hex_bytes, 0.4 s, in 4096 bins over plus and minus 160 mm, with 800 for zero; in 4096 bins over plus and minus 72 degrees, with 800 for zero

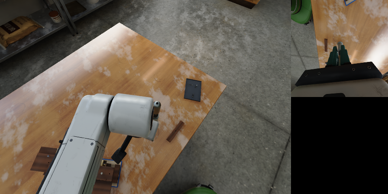R -11 463 115, 5 99 11, -93 0 36, 12. Base. Head -24 62. Camera 716, 0 88 47, 100 0 0

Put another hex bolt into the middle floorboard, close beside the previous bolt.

51F6A86267E9898628DFA800800800800800
